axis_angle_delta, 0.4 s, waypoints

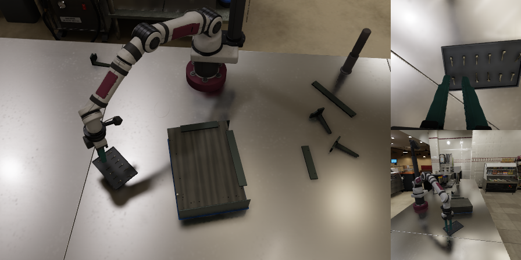R 430 -345 31, 6 -8 -99, 80 60 -1, 21. Camera 981 36 1108, -54 -5 -84, -8 100 0

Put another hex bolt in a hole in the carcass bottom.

position: 0.1 -0.1 -0.9; rotation: 0.81 0.57 -0.12 5.8
